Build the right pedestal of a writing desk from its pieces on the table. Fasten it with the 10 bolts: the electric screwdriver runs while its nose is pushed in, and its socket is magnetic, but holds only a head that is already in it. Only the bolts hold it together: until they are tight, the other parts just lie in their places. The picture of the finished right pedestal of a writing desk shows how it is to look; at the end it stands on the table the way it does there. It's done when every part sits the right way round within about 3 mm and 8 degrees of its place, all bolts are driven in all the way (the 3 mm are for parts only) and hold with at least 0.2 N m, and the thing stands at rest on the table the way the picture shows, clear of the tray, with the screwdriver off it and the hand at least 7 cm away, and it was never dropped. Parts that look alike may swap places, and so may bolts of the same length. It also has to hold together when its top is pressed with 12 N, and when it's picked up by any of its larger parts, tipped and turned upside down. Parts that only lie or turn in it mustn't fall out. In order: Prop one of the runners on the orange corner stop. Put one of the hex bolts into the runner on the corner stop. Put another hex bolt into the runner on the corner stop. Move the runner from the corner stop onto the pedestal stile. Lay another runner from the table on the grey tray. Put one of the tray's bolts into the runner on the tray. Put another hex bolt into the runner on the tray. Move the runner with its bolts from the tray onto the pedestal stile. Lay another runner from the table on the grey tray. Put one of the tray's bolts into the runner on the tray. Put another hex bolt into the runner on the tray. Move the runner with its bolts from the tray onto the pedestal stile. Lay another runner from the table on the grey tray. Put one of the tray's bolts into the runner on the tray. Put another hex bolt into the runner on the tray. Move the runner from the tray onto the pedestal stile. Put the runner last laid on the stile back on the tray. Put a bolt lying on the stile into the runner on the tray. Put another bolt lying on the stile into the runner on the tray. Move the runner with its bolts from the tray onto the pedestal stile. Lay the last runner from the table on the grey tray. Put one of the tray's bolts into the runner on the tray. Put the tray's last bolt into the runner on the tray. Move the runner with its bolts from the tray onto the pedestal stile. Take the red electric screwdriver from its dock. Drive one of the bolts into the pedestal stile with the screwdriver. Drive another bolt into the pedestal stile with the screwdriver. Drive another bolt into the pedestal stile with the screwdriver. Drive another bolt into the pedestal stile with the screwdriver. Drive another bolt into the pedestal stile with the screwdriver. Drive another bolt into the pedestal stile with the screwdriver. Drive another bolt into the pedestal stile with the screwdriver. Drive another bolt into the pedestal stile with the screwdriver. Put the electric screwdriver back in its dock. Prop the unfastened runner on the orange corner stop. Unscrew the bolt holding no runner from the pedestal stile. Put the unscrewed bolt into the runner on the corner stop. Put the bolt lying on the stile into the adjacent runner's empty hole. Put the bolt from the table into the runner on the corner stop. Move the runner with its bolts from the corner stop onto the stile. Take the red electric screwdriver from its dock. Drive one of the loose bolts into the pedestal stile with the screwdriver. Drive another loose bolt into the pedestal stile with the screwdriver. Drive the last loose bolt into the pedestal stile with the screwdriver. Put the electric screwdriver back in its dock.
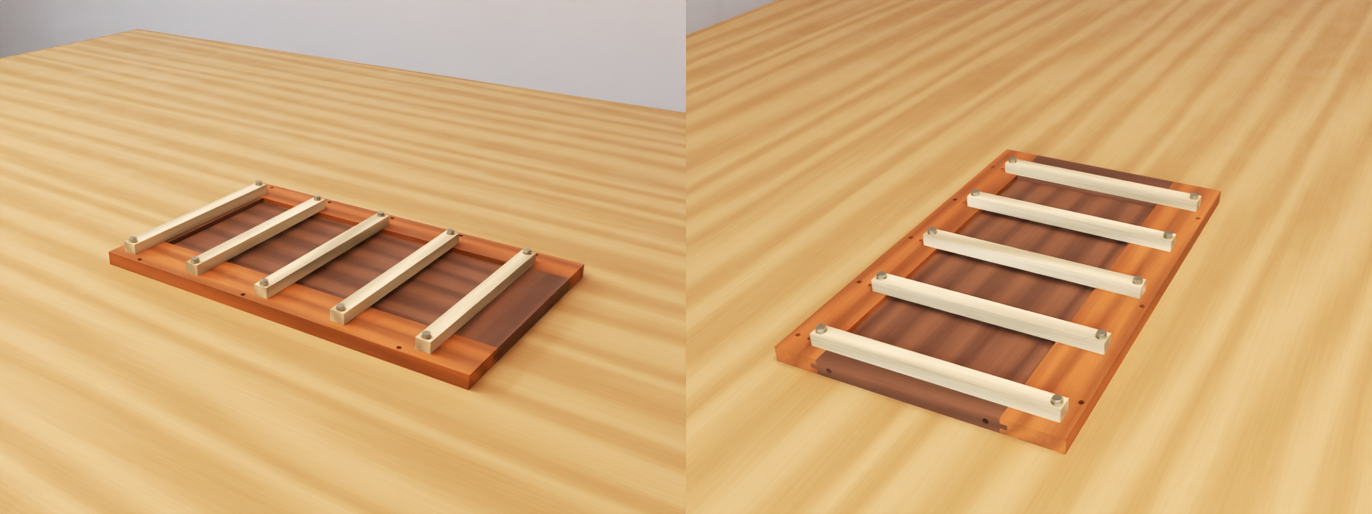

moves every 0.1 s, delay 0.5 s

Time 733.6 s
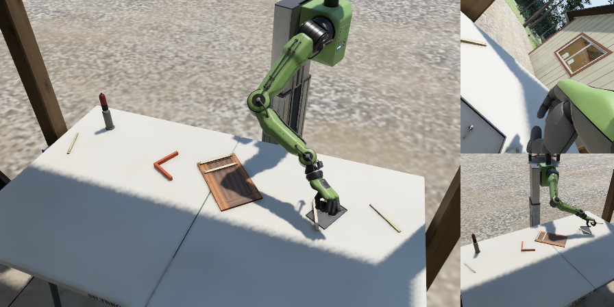C540 R591775489492591459557470423007t517531606i518563608m506543574r490540566e533709575

R499500503504517496500
R499500503503517496500
R499499503503518497500
R499499503504518497500
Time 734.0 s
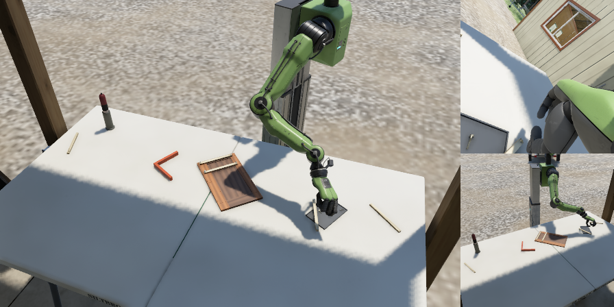C540 R589775490485594468533474409007t517531606i518563608m506543574r490540566e536713576

R499500503504518497500
R498500502503518497500
R498499502503518497500
R498500502504519498500
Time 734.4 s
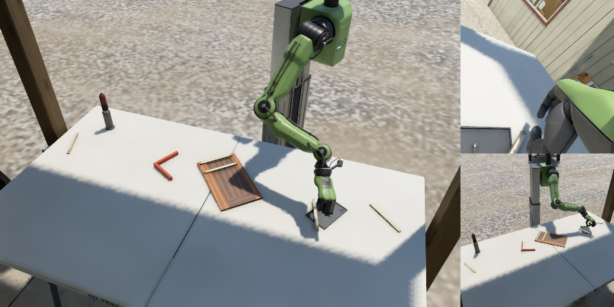C540 R588776492484596478506478403007t517531606i518563608m506543574r490540566e541717576

R498500503504519498500
R499499503503518498500
R498499503504518499500
R498499503504518499500
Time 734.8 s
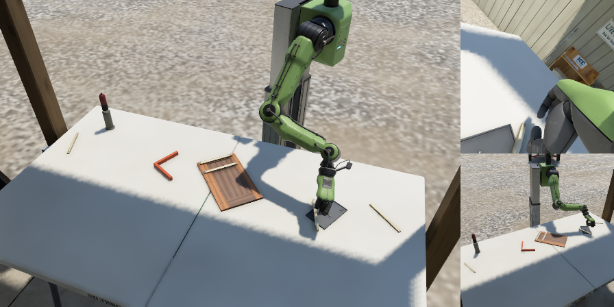C540 R587776494484598487478484404007t517531606i518563608m506543574r490540566e547721575

R499500503503518499500
R499500504503518499500
R498500504503518499500
R498500504502519499500
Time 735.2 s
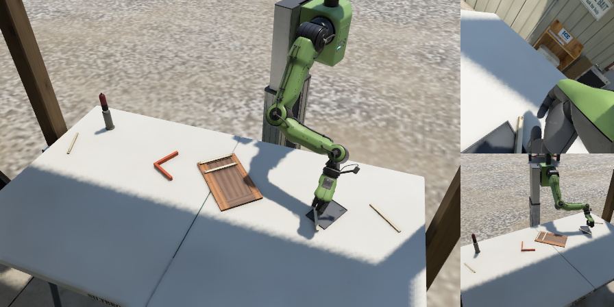C540 R587776495485599497452490413007t517531606i518563608m506543574r490540566e555723572

R498501504502519499500
R499501504501519500500
R499501505500518500500
R498502505499518500500
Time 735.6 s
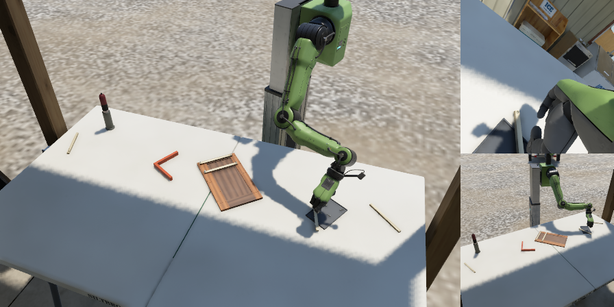C540 R586776497487599506429495429007t517531606i518563608m506543574r490540566e563724569

R498503506499519501500
R498503507498519501500
R498504506497518501500
R498506507496518501500
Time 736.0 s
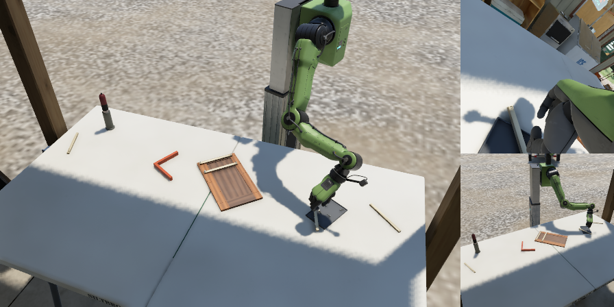C540 R586777499491599511412498452007t517531606i518563608m506543574r490540566e569723567

R498507508495518502500
R498510507494516502500
R499514507493514501500
R500518505495508500500
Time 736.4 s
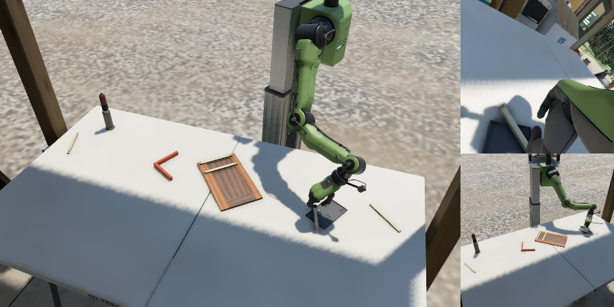C540 R585778502494599511402496479007t517531606i518563608m506543574r490540566e574723565

R500519502497502499500
R500513501498499499500
R500505501499499499500
hold
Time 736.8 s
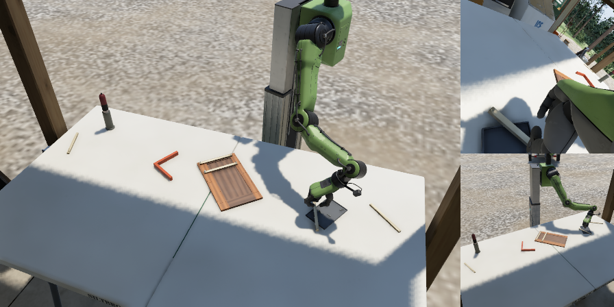C540 R584783505493600504400493505007t517531606i518563608m506543574r490540566e577724566

R500500500
hold
hold
hold
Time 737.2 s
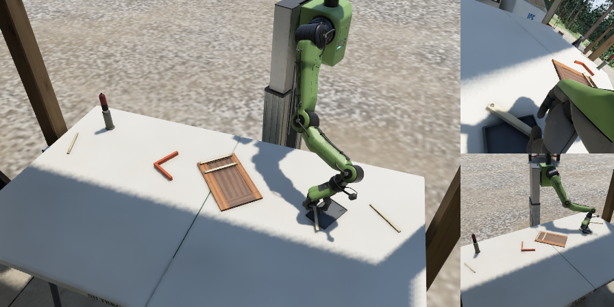C540 R584789506495600500401495509007t517531606i518563608m506543574r490540566e577725568

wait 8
R501504499
R502510498500500498500
R503513498500500498500
R502512499500500498500
R501508499
hold
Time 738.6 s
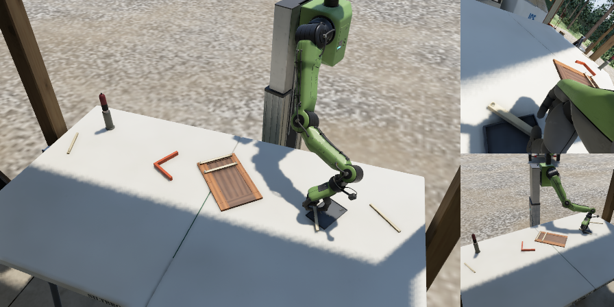C540 R584789506495600500401495509007t517531606i518563608m506543574r490540566e578725568

hold
hold
R500500501
hold
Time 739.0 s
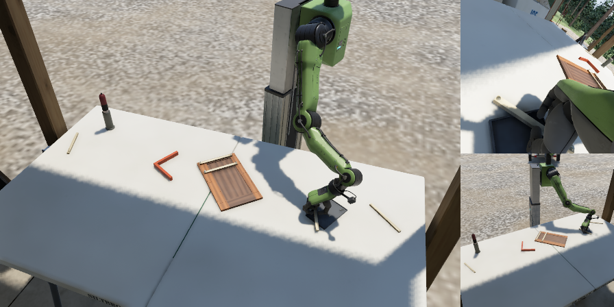C540 R585794505498600500400498509007t517531606i518563608m506543574r490540566e580725567

R500501500
R500502500
R500502500
R500502500
R500502500500500500500
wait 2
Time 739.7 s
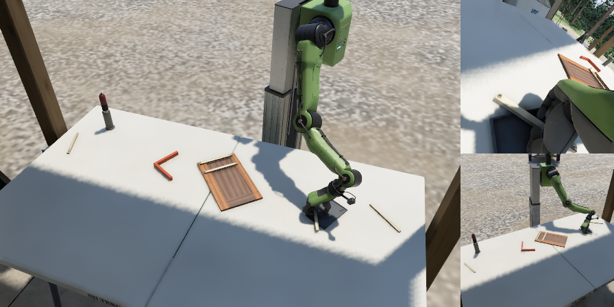C540 R585795505498600500400498509007t517531606i518563608m506543574r490540566e580725567

hold
hold
hold
Ri500500499
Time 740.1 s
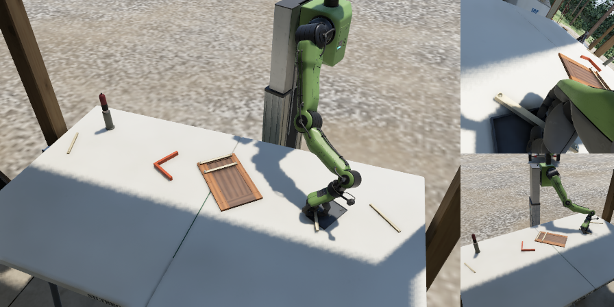C540 R585796505499600500400499509007t517531606i518563608m506543574r490540566e580725567

Rt500505500i500495500
hold
Ri501495500
Ri501495500
Rt500498499i500498499r500500499
Rt500501498i500497498m500500497r500500497
hold
Rt501504498i501497498m500500497r500500497
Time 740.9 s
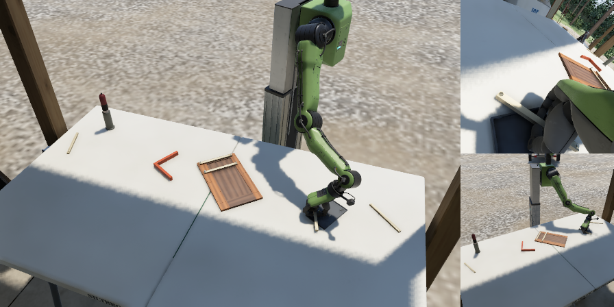C540 R585796505499600500400499509001t517535607i518559608m506543574r490540566e580725567

Rm500500497r500500497
Ri501496499m500500497
Rt500503499m500500497r500500497
Rm500500497
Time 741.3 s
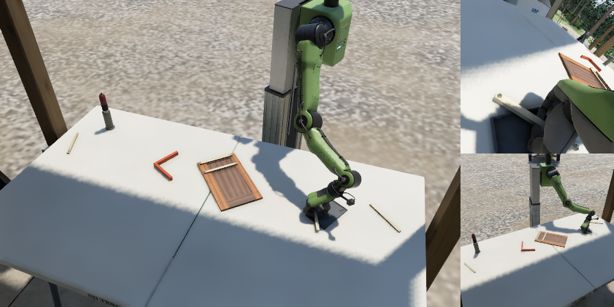C540 R585796505499600500400499509001t517534606i518557608m506543572r490540564e580725567

Rm500500497r500501498
Rm500501498
Rm500501498r500501499
Rt501503499r500501499
